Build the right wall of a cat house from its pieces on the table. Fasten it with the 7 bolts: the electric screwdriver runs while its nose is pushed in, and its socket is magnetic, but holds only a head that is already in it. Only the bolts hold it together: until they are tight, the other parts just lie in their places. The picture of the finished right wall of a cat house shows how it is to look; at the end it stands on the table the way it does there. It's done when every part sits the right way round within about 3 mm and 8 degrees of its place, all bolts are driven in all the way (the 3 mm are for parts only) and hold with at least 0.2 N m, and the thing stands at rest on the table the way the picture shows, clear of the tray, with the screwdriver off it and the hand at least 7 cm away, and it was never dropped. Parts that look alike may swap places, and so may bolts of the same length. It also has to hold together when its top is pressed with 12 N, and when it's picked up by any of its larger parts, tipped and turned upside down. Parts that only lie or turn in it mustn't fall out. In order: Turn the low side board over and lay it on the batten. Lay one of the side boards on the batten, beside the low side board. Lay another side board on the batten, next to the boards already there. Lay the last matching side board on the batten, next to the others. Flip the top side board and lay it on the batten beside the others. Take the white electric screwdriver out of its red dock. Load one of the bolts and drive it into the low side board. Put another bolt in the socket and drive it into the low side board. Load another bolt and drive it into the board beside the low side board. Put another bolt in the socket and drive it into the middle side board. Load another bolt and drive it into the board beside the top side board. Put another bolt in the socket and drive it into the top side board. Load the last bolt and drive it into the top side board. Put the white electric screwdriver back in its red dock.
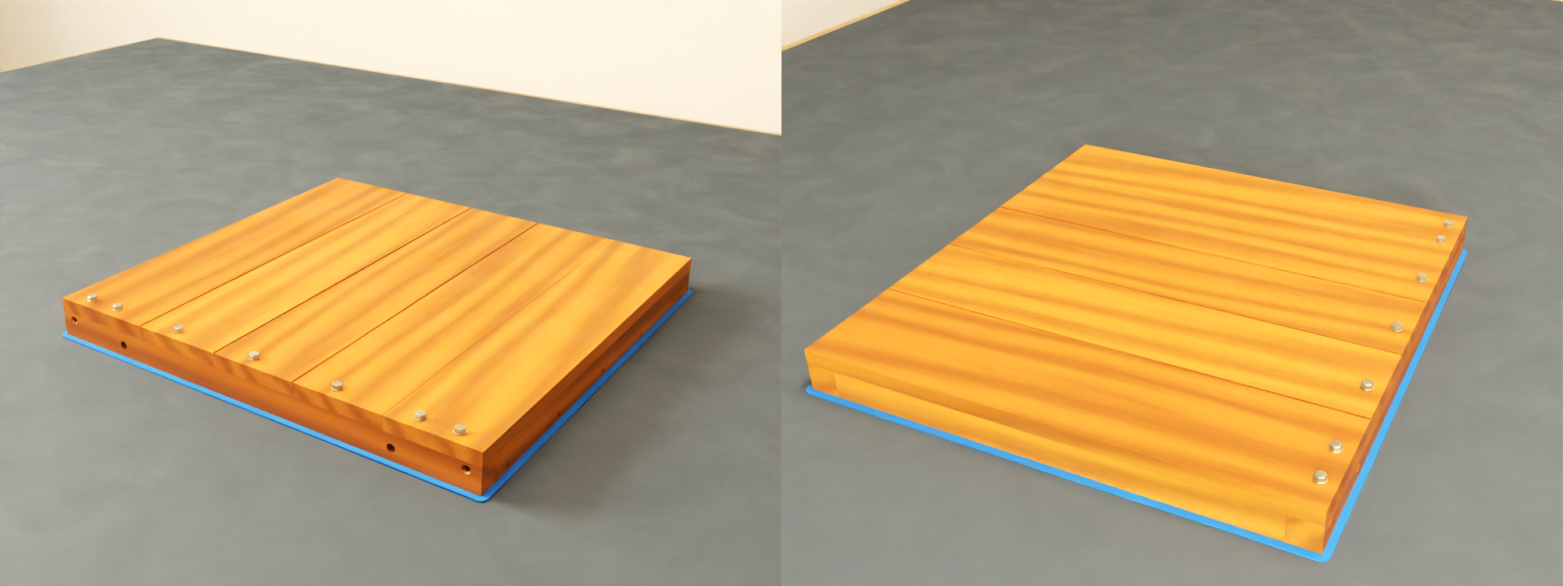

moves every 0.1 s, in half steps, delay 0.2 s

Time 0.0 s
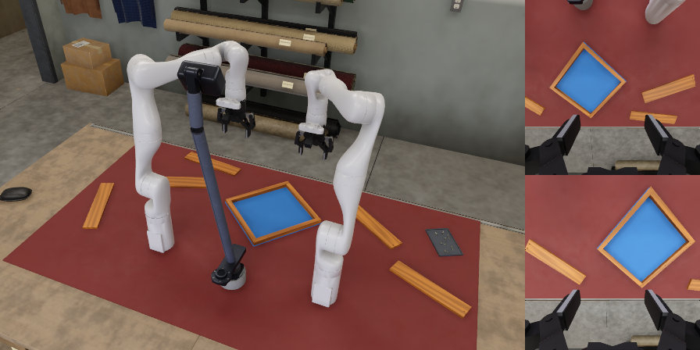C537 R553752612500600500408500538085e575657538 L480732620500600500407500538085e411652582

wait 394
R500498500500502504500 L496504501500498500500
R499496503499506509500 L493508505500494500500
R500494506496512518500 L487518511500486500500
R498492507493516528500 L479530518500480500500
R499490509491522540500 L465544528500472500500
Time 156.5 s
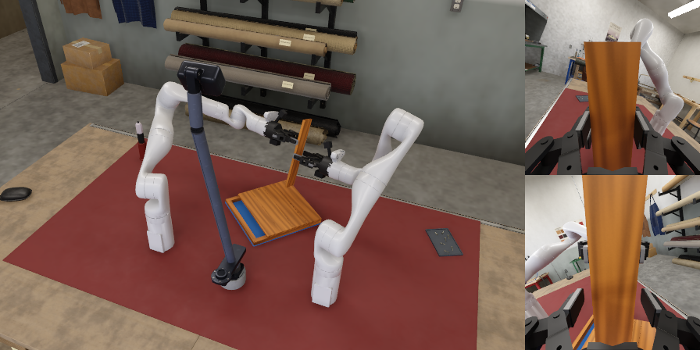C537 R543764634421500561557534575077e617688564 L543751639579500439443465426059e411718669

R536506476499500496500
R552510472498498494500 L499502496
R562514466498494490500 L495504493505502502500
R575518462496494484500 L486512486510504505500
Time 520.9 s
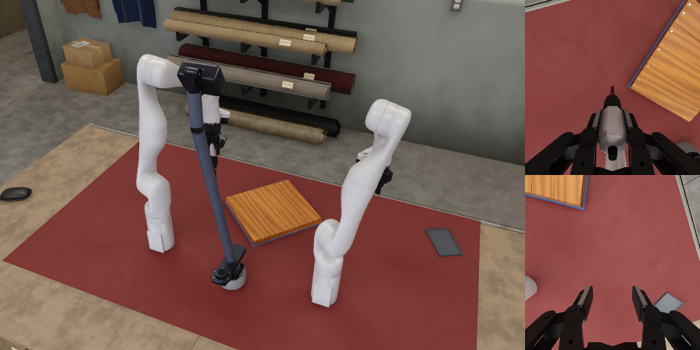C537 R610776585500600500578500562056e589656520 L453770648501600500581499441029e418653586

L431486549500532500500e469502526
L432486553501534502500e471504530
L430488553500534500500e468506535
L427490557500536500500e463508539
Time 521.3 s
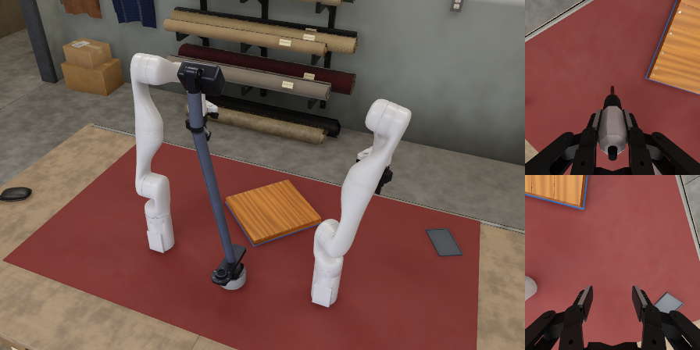C537 R610776585500600500578500562056e589656520 L439767658501600499564499424029e412654591

L422490561500538500500e455512544
L420490561500540500500e443516547
L418490560500538500500e439518548
L420490560500538500500
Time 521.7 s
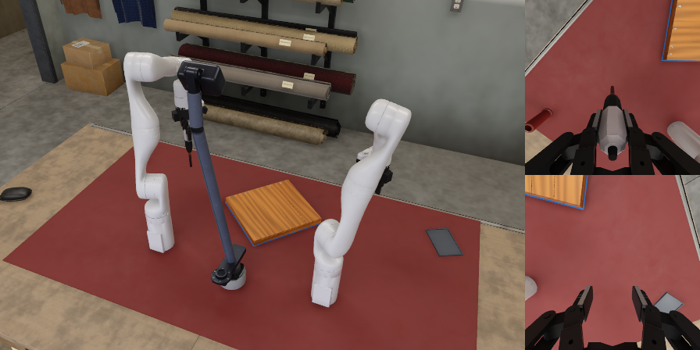C537 R610776585500600500578500562056e589657521 L422764672501600499538499408029e401656602

L425486557500536500500
L425486557500536500500
L425484557500536500500
L423484558500538500500
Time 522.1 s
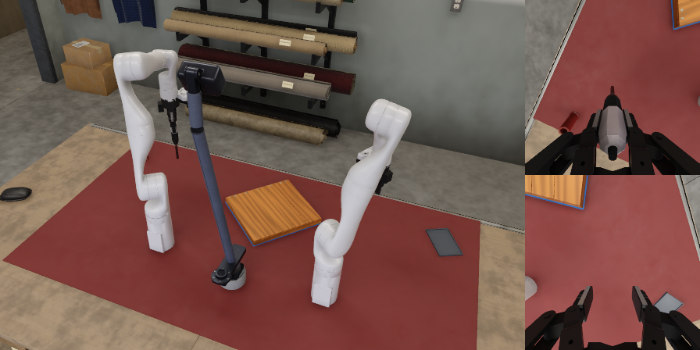C537 R610776585500600500578500562056e589657521 L407763683501600499515499401029e394660609

L421484557501540502500
L417486558501540502500
L418486560500538500500
L420486561500538500500
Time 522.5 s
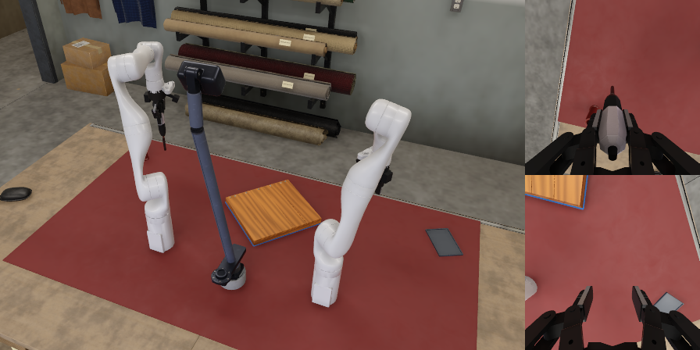C537 R610776585500600500578500562056e589656520 L391759695501600499486499401029e386665618

L423488558500538500500
L428492552501536502500
L434500546501532502500
L448508538503526501500
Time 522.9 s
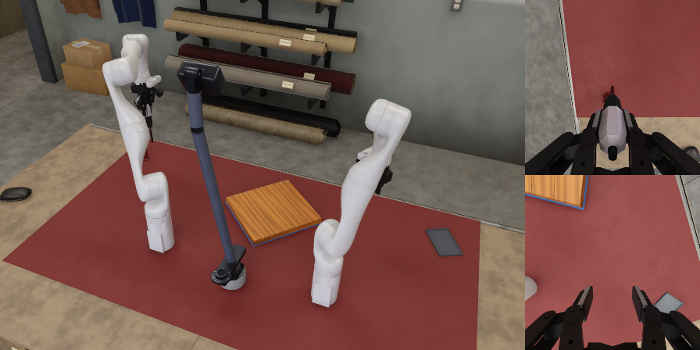C537 R610776585500600500578500562056e589656520 L372756709501600498456499410029e375678633

L464514530500520500500
L476518522501512502500
L488520513501506502500
L496518506
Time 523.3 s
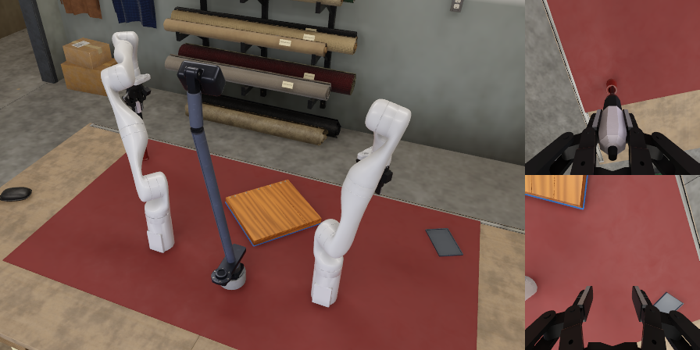C537 R610776585500600500578500562056e589656520 L362758715501600498442499419029e371685639

L498512501
L500506500
L500500500
hold
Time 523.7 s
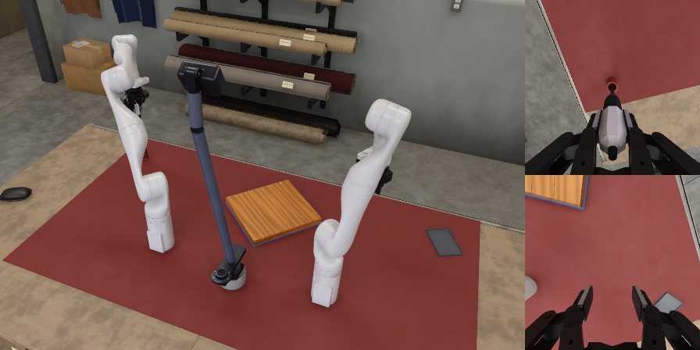C537 R610776585500600500578500562056e589656520 L361762717500600498440499420029e371686640

hold
hold
L500498500500502500500
hold
hold
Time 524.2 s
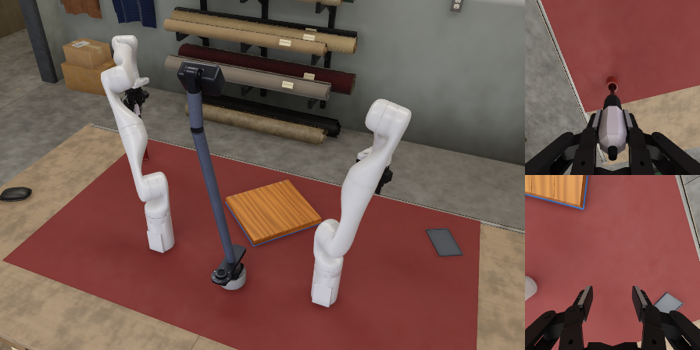C537 R610776585500600500578500562056e589656520 L361762717500600498440499420029e370686640

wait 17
L500502500
L500510500
L500526500
L500542500
